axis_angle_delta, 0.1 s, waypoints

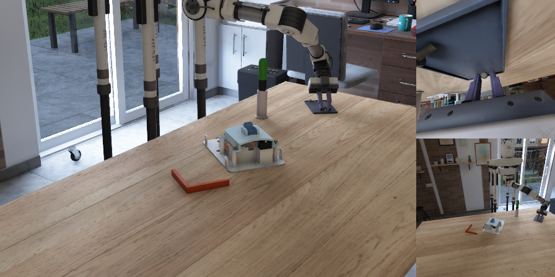R 663 250 18, 46 -58 -67, 79 62 0, 20. Base. Camera 1662 -1781 779, -57 73 -37, 79 61 0

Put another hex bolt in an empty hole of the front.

position: -0.1 0.0 0.1; rotation: 0.36 0.65 0.67 0.1; gripper: 0.0
base: -0.1 0.1 0.0
